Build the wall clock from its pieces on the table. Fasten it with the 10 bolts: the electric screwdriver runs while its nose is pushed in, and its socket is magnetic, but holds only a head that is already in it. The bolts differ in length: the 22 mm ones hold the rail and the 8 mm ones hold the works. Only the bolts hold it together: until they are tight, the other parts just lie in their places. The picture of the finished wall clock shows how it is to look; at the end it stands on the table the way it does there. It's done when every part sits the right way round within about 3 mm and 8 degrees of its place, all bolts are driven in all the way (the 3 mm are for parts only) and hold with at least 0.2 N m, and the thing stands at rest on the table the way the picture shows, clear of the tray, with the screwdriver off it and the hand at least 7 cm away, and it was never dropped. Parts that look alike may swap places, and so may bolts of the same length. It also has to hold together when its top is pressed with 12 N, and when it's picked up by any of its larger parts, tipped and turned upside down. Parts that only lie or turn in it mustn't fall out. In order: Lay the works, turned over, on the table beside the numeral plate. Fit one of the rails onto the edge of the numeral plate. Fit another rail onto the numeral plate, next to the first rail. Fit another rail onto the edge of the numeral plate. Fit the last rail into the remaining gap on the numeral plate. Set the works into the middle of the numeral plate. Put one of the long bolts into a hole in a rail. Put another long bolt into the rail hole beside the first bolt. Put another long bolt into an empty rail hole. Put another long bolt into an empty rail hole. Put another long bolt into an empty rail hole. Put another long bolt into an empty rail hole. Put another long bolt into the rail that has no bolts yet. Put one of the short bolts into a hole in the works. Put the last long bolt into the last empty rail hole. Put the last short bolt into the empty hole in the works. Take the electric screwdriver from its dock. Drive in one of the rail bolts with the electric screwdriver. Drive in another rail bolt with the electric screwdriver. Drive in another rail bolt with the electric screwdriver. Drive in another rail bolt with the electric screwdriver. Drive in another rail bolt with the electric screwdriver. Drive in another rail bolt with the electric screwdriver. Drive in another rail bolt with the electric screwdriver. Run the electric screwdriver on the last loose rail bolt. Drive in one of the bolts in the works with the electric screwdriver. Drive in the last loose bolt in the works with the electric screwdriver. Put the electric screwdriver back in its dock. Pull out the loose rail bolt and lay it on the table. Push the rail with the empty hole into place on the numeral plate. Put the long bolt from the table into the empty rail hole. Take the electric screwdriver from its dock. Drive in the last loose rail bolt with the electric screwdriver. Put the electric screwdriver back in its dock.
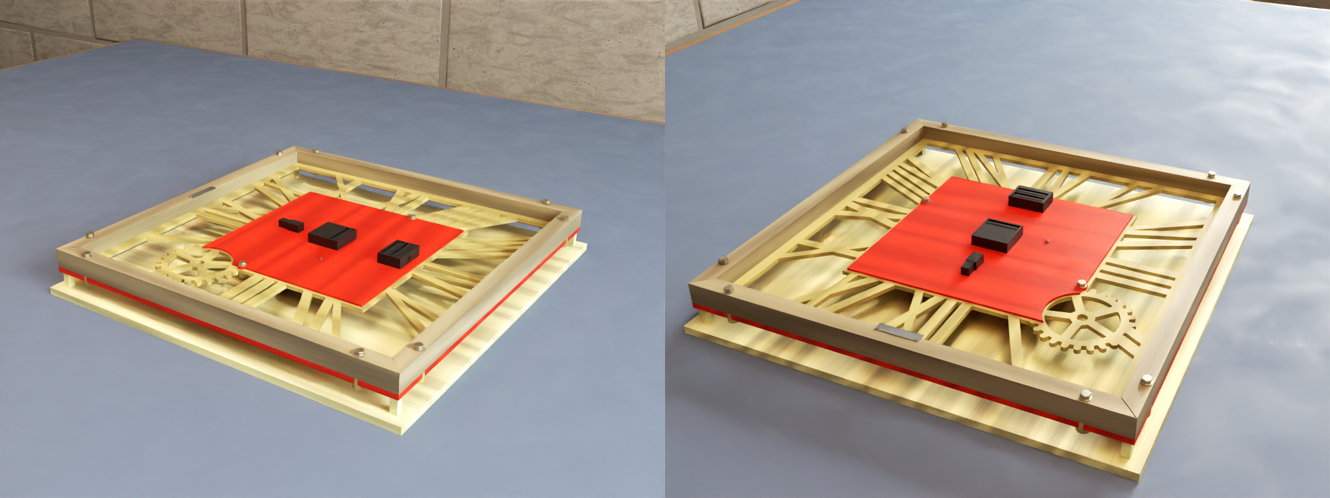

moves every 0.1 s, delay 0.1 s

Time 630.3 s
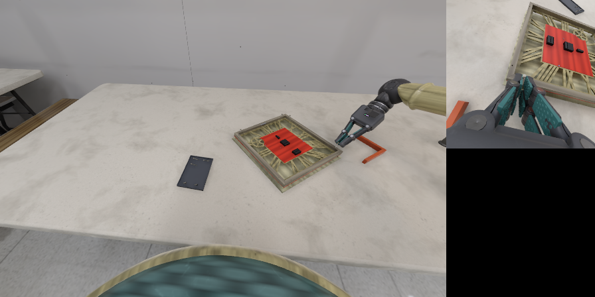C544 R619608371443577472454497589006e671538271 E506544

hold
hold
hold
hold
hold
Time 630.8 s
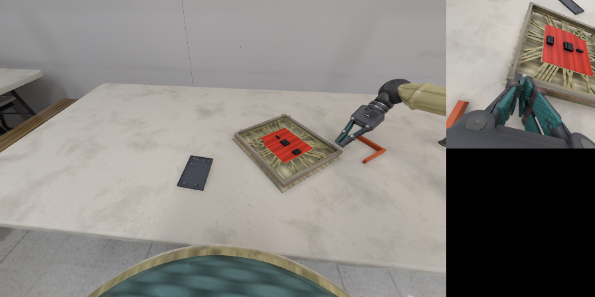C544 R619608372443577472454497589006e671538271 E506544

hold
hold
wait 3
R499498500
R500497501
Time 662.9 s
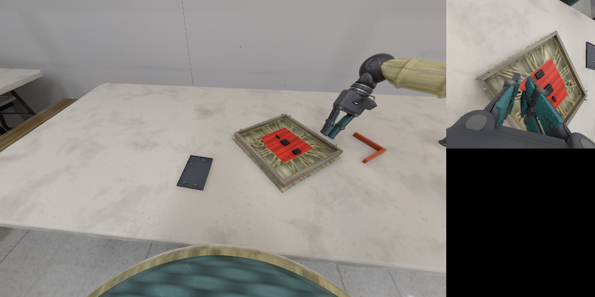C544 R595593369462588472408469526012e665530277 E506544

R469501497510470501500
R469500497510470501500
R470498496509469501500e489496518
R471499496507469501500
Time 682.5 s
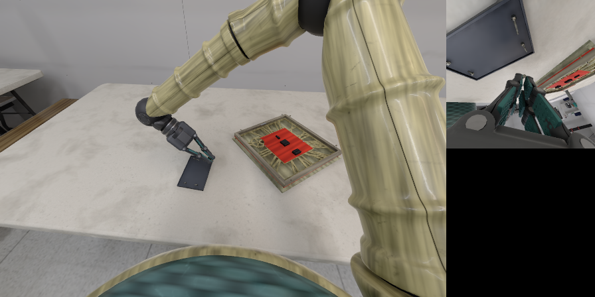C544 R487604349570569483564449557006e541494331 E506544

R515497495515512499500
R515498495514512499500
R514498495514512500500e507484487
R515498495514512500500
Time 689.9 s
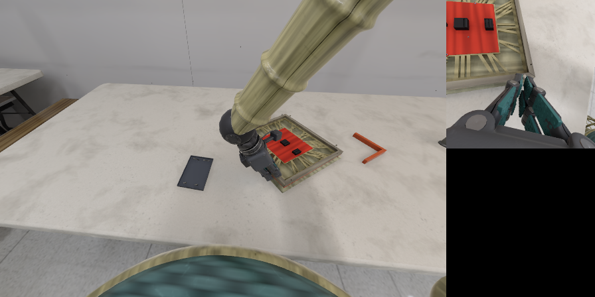C544 R539605332553584503508499400006e554455284 E506544

R502503500
hold
hold
hold
hold
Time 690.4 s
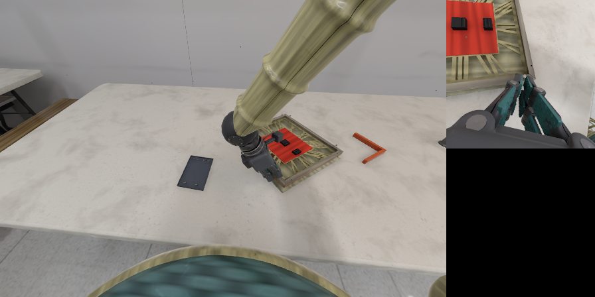C544 R540606332554584503508499400006e553455284 E506544

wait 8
R500501499
R500502499
hold
R500501500
R500501500
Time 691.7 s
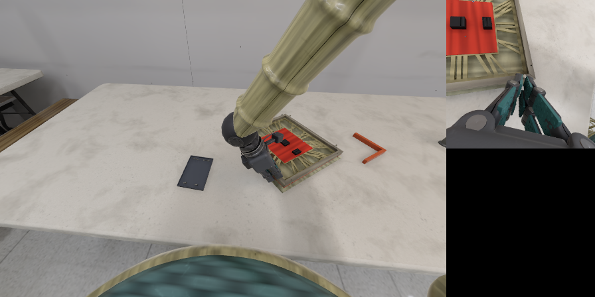C544 R540606331554584503508499400006e553455284 E506544

R500501500
R500501499
R500501499
R500500500
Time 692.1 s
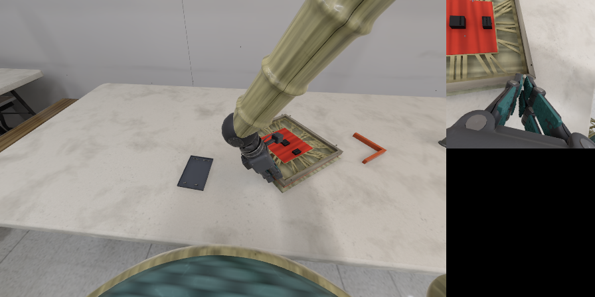C544 R540607331554584504509499400006e552455285 E506544

hold
R500500500
hold
hold
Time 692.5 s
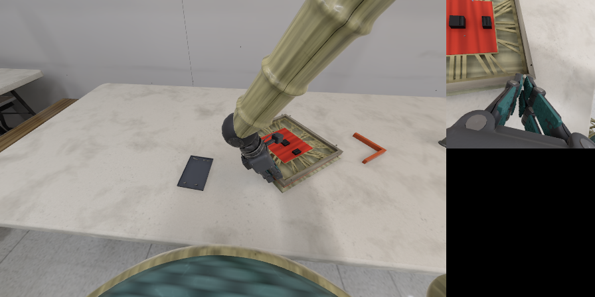C544 R540607331554584503508499400006e553455285 E506544

hold
hold
hold
hold
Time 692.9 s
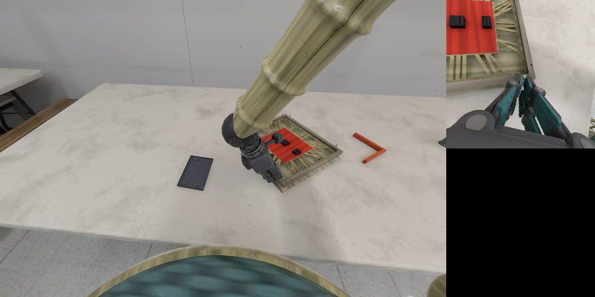C544 R540607331554584503508499400006e553455285 E506544

hold
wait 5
R499501500
R499502501
hold
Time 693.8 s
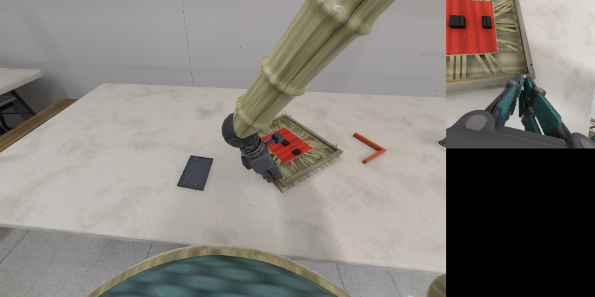C544 R540607331554584503508499400006e552456285 E506544

R500501500
R500501499
R500502500
R500503500
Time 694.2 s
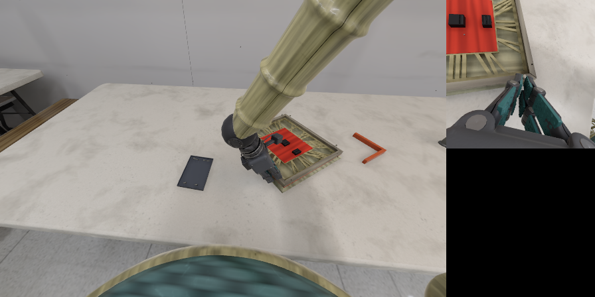C544 R540608331554584504508499400006e552456286 E506544

R501503500
R500502500
R500502500
R500502500
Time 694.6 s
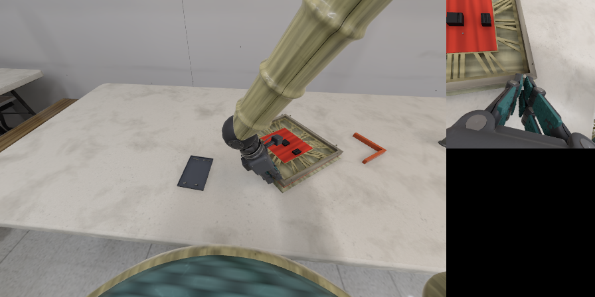C544 R540609332554584503508499400006e551456286 E506544

R500502500
hold
hold
hold
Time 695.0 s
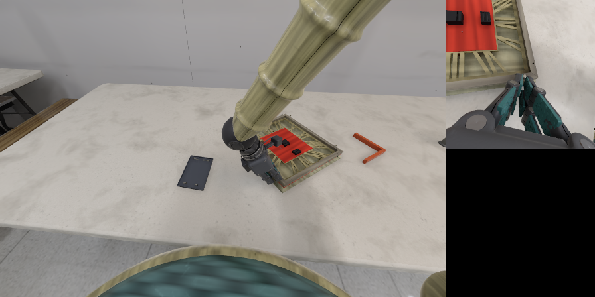C544 R540610332554584503508499400006e551456287 E506544

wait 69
R500500500500500500514
R500500500500501500506
hold
R501494500
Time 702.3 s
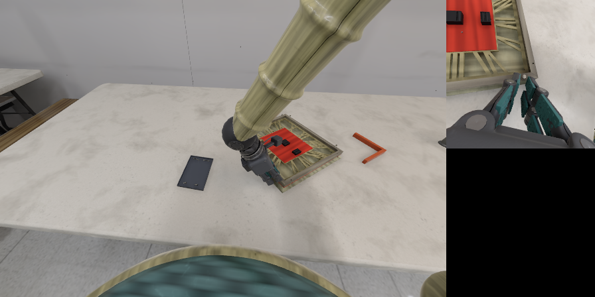C544 R540610332554584503508499400013e551457287 E506544

R501484500
R498477500503503500500
R493475502506508500500
R488481505509515499500
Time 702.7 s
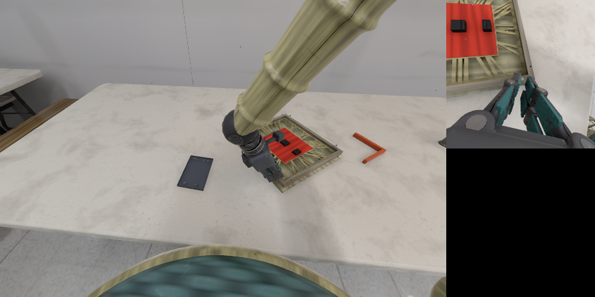C544 R539602332554584504504502400013e552453279 E506544

R484492508513522498500e472499495
R481499509515526498500e476505508
R480500510516526498500e486507515
R481500509517526498500e487507515
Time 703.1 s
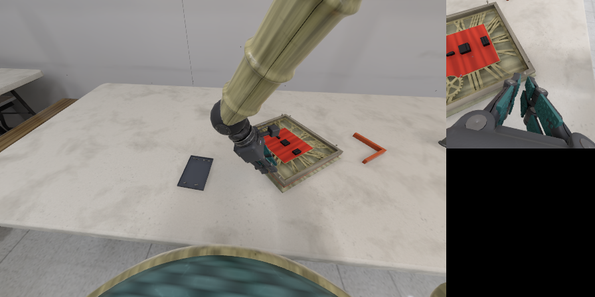C544 R533599335557582502472521406013e543454281 E506544

R481500508517526498500e492509517
R480500508517525497500e495510518
R482501509518525497500e495511519
R482501509518525497500e490510515
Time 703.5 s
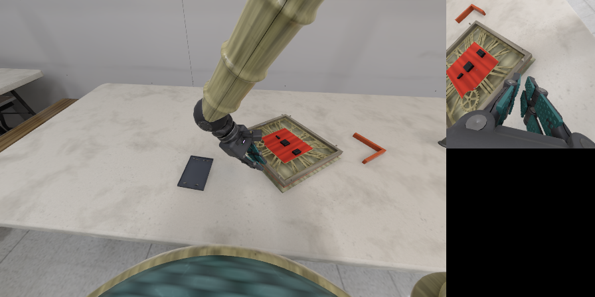C544 R524599339561579500442545432013e540458288 E506544

R481501508518525497500e492511518
R481501508519524497500e495511519
R482500509519524497500e495511518
R481500509519524497500e490511515
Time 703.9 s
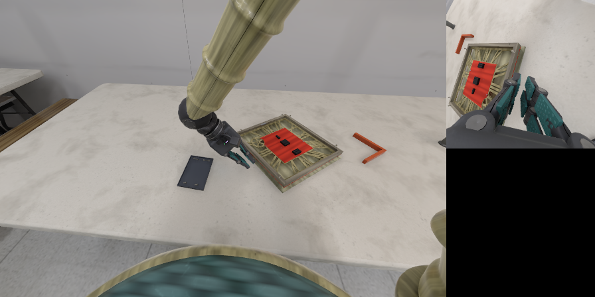C544 R516599343564576498426562472013e537463296 E506544

R479499509519524496500e488511514
R479500509520523496500e489512515
R480500509520523496500e496514520
R481500509520523496500e494514518
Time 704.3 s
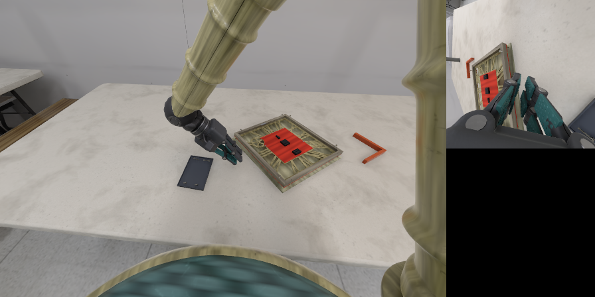C544 R507599347568573497428568518013e533468303 E506544

R481500509521523496500e490513515
R480500509521522496500e490514514
R480499510521522496500e488513513
R481500510521522495500e488514513
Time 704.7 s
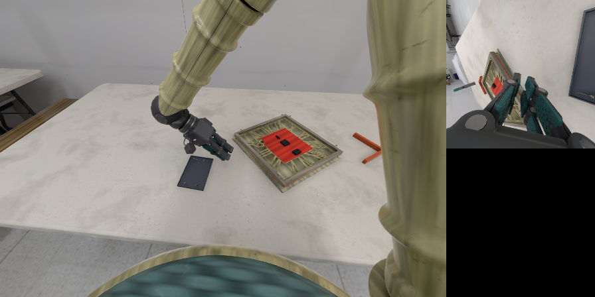C544 R499599351571570495446559560013e529474309 E506544

R480500509522521495500e489515515
R480501509522521495500e495519519
R481500509522521495500e493518517
R481500508522521495500e493519517
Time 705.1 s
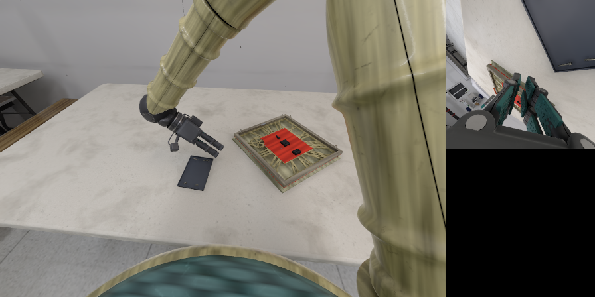C544 R491599356575566493475538589013e525481316 E506544

R480499507522520495500e491517514
R483506508521519495500e491521516
R485514507519516495500e494526521
R490520505513511496500e496525520
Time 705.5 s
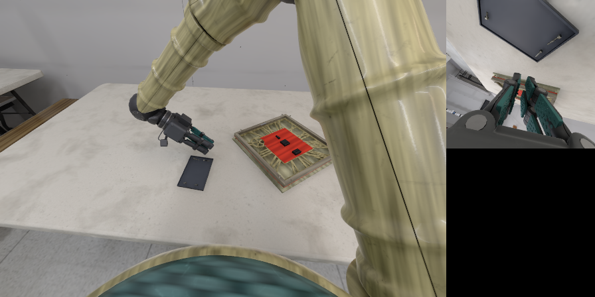C544 R483600359577563491505508600013e522490324 E506544

R497520503
R500514501502501500500
R501506500
hold
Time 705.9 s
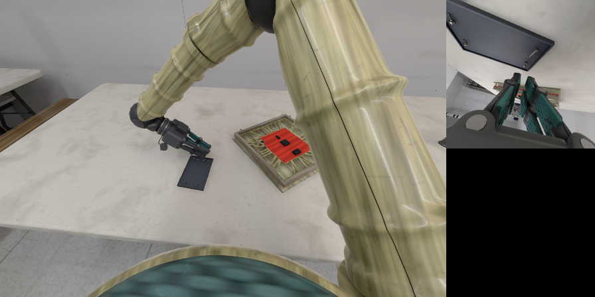C544 R481607360578561490513499599013e520495327 E506544

hold
hold
hold
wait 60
R500500499500500500503
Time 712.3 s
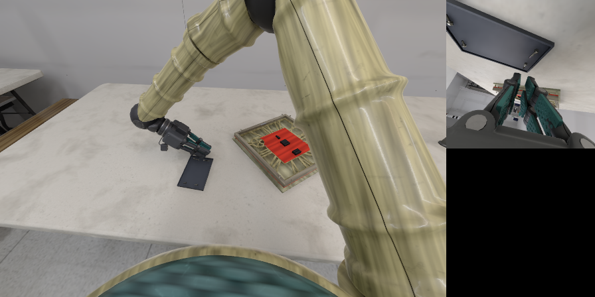C544 R481607360578562491512499599013e520495327 E506544

R500503498504500500500e498500499
R500505498505499499500
R500503499503499499496
R500500500501500500500
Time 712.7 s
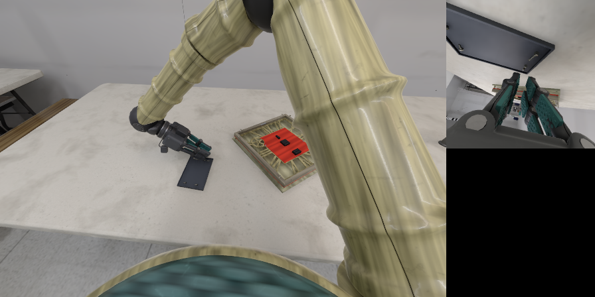C544 R481608360579561494511495599015e519495326 E506544

hold
hold
hold
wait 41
R500496500
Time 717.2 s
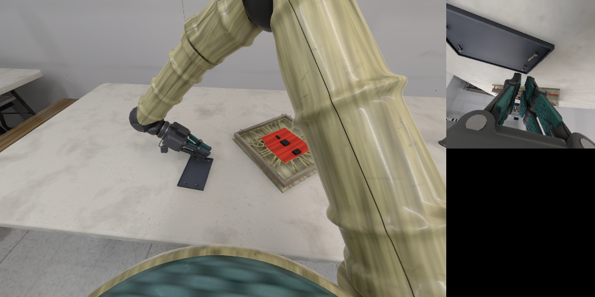C544 R481608360579561494512495599011e519494326 E506544

R500488499
R502477499
R506467499500502500500e514482490
R516467499500504500500e516478486
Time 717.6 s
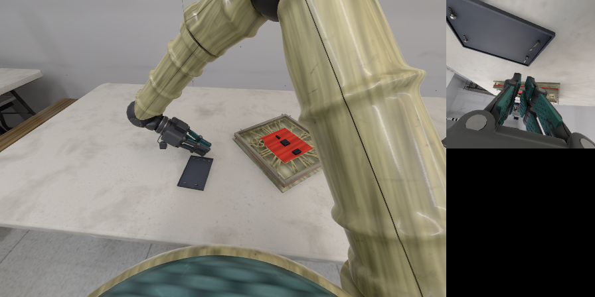C544 R482599360579561493513494599011e522489323 E506544

R533480501500507500500e513475481
R545493502500509500500
R547500501500510500500e520486491
R544502500500509500500e511486488
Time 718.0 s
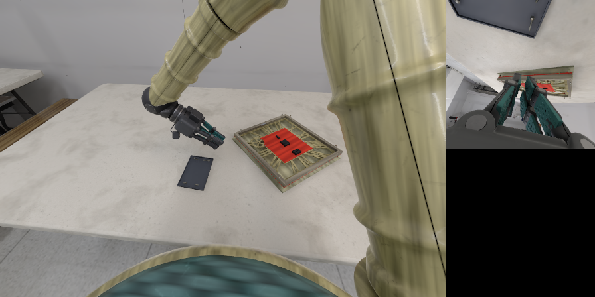C544 R499594359577562484525494597011e530480317 E506544

R535500499500507500500
R525498499500505500500
R517500500500503500500
R513500499500502499500
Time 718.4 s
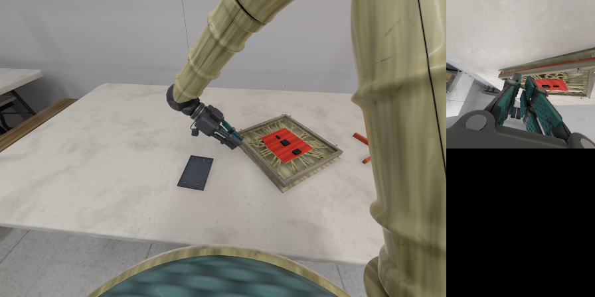C544 R511594359575562478532495594011e534477313 E506544

R517499498500503499500
R527499497500505500500e504491491
R538499494500508500500
R542498491500509500500
